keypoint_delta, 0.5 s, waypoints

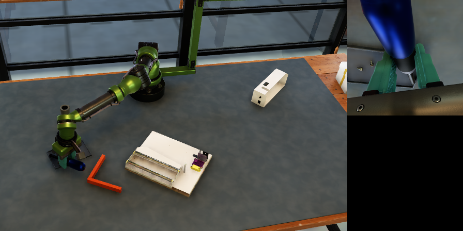R -310 1195 1016, -11 99 8, -60 -1 -80, 30. Camera 1243, 5 68 73, 100 -7 0

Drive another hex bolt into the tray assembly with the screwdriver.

R493502506498500492510501508
